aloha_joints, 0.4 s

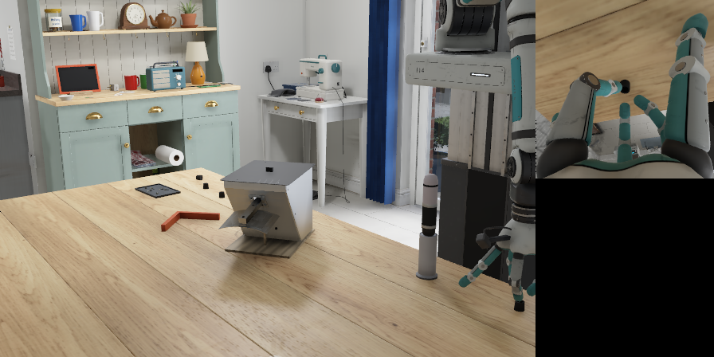R joints -54 69 96 0 16 -146, 347 401 39, 0 0 -100, -94 -34 0, 29, tips 0 -21 143, 104 -34 137, 14 19 144, -13 19 144, -108 -35 133. Torso joints 871. Base. Camera 1404 1085 571, -54 -80 -24, -83 56 -2
[-0.949, 1.198, 1.668, 0.003, 0.271, -2.544, 0.18, 0.000, -0.021, 0.143, 0.104, -0.034, 0.137, 0.014, 0.019, 0.144, -0.013, 0.019, 0.144, -0.108, -0.035, 0.133, 0.871, 0.000, 0.000, 0.000]

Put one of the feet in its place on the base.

[-0.949, 1.242, 1.640, 0.000, 0.254, -2.541, 0.15, 0.000, -0.022, 0.145, 0.105, -0.034, 0.135, 0.013, 0.018, 0.145, -0.013, 0.018, 0.145, -0.106, -0.035, 0.135, 0.871, 0.000, 0.000, 0.000]
